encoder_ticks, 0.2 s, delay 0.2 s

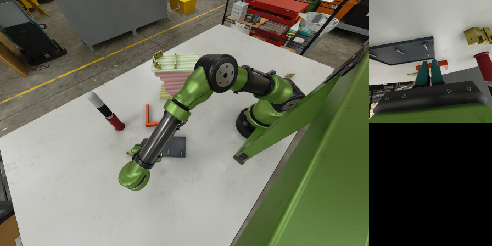R joints -55 60 32 74 -98 111 109, 259 402 803, 51 -49 -71, 69 72 0, 11. Camera 28 452 1291, 36 -36 -86, -71 -71 0
1420,2726,2411,2888,929,3316,3290,11

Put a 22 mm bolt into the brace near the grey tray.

1421,2738,2411,2894,930,3302,3308,11
